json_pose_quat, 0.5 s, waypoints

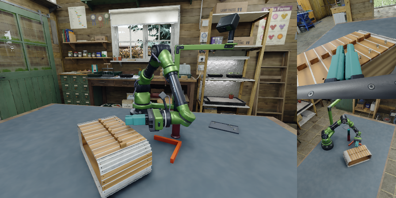R 411 41 156, 25 -97 -2, -97 -25 0, 6. Camera 864 198 366, -95 -17 -26, -18 98 0
{"arm": {"position": [0.411, 0.041, 0.156], "rotation": [0.428, 0.566, -0.437, 0.553], "gripper": 0.006}}

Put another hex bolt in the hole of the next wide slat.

{"arm": {"position": [0.411, 0.037, 0.154], "rotation": [0.430, 0.560, -0.437, 0.557], "gripper": 0.000}}
